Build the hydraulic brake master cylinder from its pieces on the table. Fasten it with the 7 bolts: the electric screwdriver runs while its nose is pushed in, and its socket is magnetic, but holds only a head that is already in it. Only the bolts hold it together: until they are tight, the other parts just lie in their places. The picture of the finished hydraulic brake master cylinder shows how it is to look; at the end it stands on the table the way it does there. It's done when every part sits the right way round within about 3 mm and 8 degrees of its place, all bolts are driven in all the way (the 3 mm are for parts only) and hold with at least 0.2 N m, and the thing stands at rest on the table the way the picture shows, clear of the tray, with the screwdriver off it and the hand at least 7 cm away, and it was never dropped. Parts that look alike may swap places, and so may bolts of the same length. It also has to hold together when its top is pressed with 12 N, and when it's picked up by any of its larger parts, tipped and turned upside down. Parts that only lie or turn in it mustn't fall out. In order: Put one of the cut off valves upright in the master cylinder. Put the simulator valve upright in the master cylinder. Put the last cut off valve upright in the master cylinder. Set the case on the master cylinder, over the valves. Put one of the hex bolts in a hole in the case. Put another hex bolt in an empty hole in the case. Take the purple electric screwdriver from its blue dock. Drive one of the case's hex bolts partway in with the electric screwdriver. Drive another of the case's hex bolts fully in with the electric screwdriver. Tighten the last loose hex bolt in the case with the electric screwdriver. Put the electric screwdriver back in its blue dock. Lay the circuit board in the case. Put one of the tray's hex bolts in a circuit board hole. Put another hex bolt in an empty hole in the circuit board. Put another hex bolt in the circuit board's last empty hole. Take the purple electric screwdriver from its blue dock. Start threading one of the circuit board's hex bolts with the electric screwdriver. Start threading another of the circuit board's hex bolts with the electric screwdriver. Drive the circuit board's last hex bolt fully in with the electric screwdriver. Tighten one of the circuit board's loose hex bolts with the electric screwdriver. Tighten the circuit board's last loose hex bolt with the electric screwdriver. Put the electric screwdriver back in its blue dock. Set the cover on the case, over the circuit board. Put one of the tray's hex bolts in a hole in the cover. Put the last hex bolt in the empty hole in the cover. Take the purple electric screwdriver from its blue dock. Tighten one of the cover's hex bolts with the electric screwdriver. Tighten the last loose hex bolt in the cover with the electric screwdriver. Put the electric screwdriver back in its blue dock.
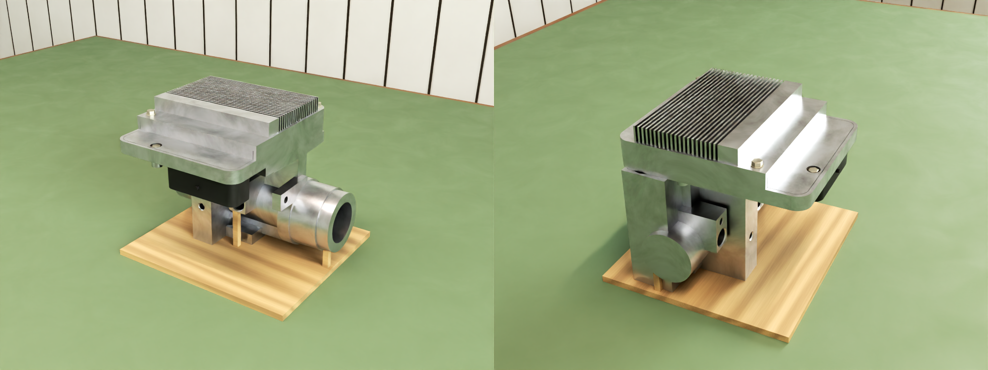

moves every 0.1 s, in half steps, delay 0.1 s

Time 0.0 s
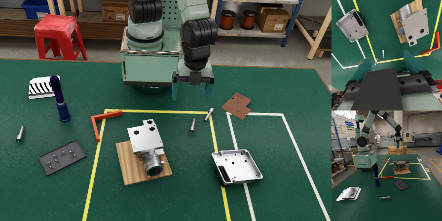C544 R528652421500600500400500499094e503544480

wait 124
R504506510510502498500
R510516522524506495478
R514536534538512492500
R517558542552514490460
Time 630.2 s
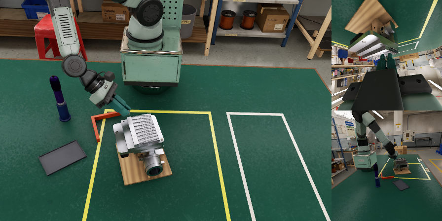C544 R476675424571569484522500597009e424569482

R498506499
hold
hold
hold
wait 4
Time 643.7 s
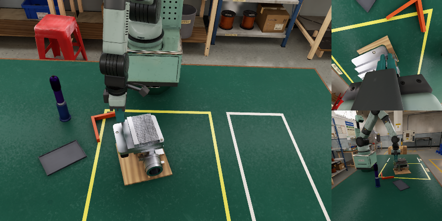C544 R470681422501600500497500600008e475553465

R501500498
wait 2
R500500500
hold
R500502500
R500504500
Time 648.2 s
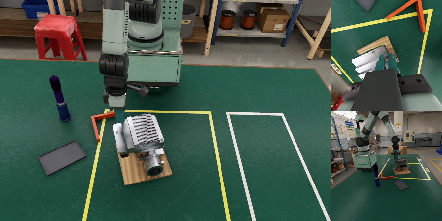C544 R470680422502600500497500600013e475552466

R500478500
R500486500e495492511
R500494500
hold
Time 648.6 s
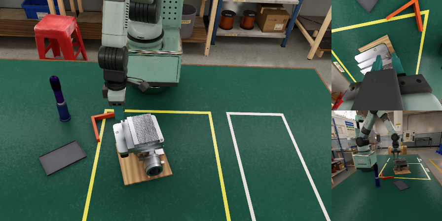C544 R470675422502600500497500600030e475550469

R500500500
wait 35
R497488503
R491466507
R474448515500494500500
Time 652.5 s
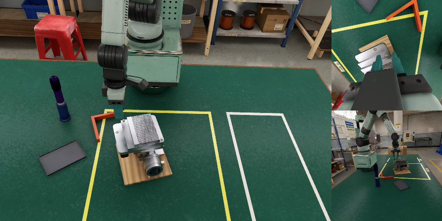C544 R469673423502600500497500600030e475549470

R452440527500486500500
R431440540500478500508
R417448547500472500500
R412460549502470501515
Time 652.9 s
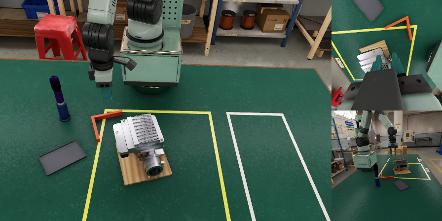C544 R458660429502600500485500599030e472543482

R407470550501470503500
R403476554499468502507
R403482554500468500500
R404488553502470501504
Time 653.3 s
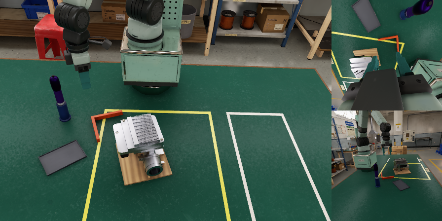C544 R437654441501600500462501593052e466539492

R405494551502470501500
R404502553501472503500
R406508552499474502500
R418522545500480500500
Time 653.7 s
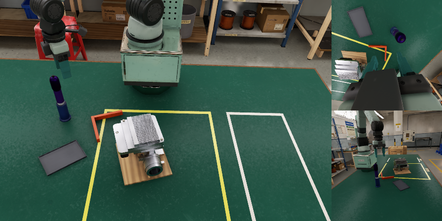C544 R416653452500600500443500582056e459540496

R442540534502490501500e451520499
R465556520501496503496
R484564506
R496564498
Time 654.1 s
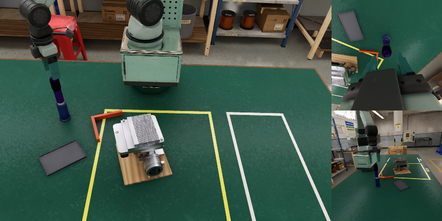C544 R405662458500600501437499578054e448544496

R501564498500500500500
R501558498
R502550501
R502536501
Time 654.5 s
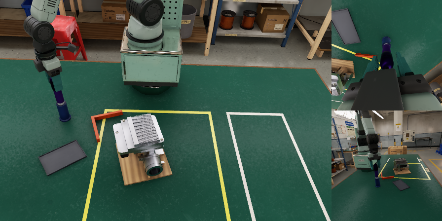C544 R405676458500600501437499578052e441550490

hold
hold
hold
R500500500
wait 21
R500500500500500500492
hold
hold
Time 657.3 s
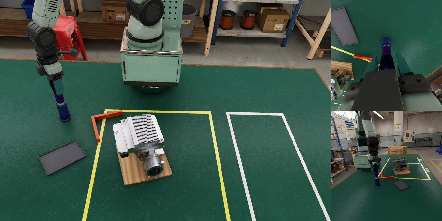C544 R405679458500600501437499578052e439553488

hold
R500500500500500500492
hold
R500500500500500500492
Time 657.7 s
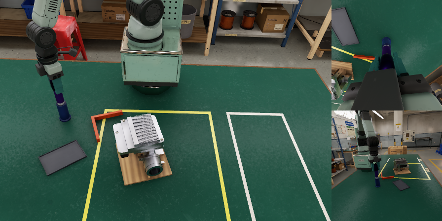C544 R405679458500600501437499578036e439553488

hold
hold
hold
R499500502500500500492
hold
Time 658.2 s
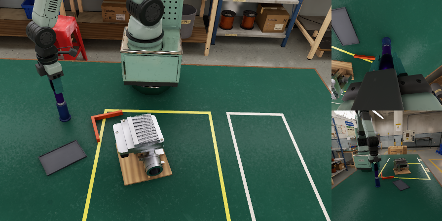C544 R405679458500600500437500578035e439553488

hold
R500500500
hold
hold
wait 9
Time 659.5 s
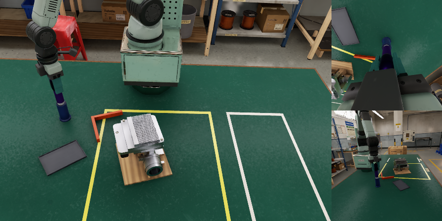C544 R405679458500600500437500578035e439553488

hold
R500496500
R500478500
R500452500
R498428499
R498414499
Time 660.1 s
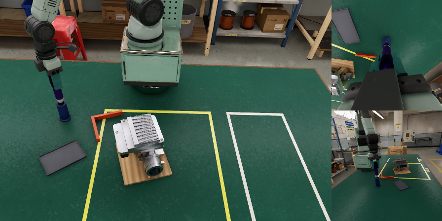C544 R405673458500600500437500578035e441550490

R500410500
R505410498
R525414487500492500500
R548418473500484500500
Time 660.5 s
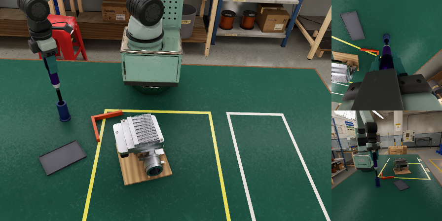C544 R406653457500600500437500577035e451542498

R569428460500476500500
R580440456500472500500
R589456455500468500500
R591464454500466500500
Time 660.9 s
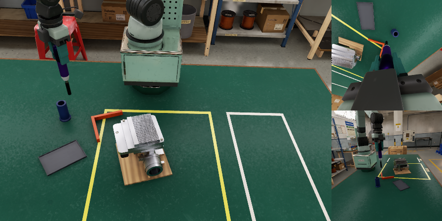C544 R422639449500600500424499564035e463537502

R595468451500464500500
R591474450500466500500
R593480446500466500500
R594486448500466500500
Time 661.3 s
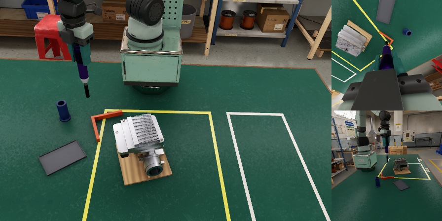C544 R442633438499600501409499542035e472535503

R594492448499466497500
R593500450501470498500
R589512453500476500500
R583524459498482499500e496512464
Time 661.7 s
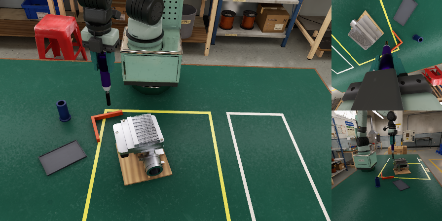C544 R463632427499600501402499519035e474535499

R555538473
R522542490500498500500
R507534499
R503524499
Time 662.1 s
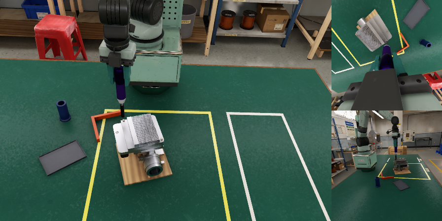C544 R473641423499600500401499513035e473538492

R500512500
hold
hold
hold
hold
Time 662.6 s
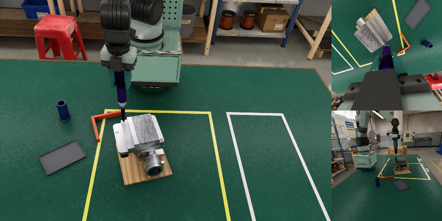C544 R473643423499600500401499513035e473539490

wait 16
R498496499
R498500499
R500504500
R502506501
R502506501
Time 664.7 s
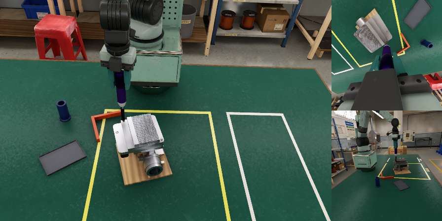C544 R473643423499600500401499513035e472539490

hold
R500506500
R499508502
R499510502
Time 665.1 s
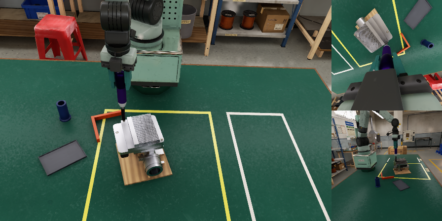C544 R473644423499600500401499513035e472539489

hold
R498508499
R497510501
hold
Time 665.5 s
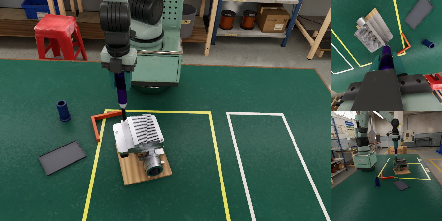C544 R473644422501600500401501513035e472539489

R499508502
R499506502
hold
R501508503
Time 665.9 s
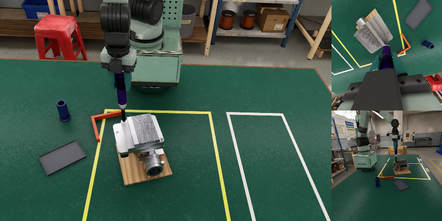C544 R473645422500600500401500513035e472539489

hold
R499506502
R499506502
R499508502
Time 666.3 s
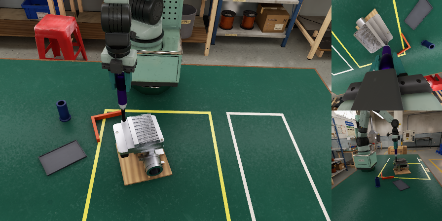C544 R473645422500600500401500513035e472539489

hold
hold
hold
R499508502
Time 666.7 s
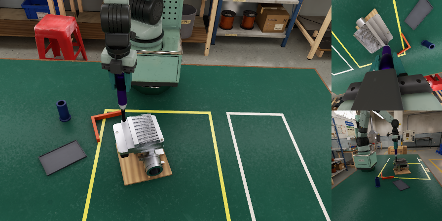C544 R473645422500600500401500513035e472539489

hold
hold
R500508504
hold
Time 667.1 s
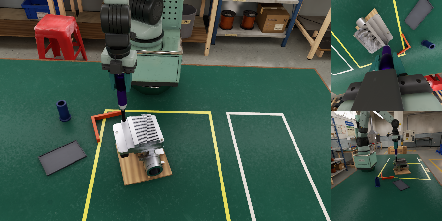C544 R473646422500600500401500513035e472539489

hold
R499508502
hold
hold
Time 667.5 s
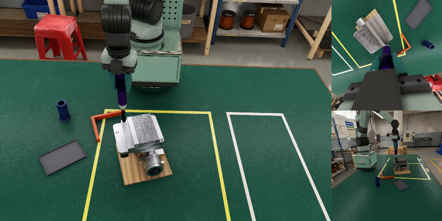C544 R473646423500600499401500513035e472539489

hold
hold
hold
R501508503
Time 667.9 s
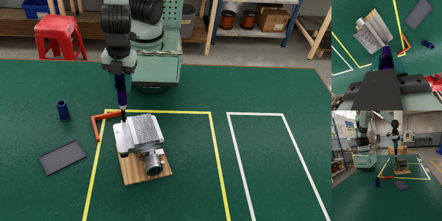C544 R473646422500600500401500513035e472539489

hold
hold
hold
hold
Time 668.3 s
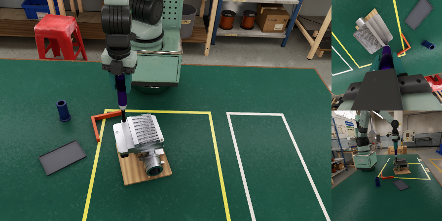C544 R473646423499600500401499513035e472539488

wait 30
R499506502
R499494502
R500478500
R506472496
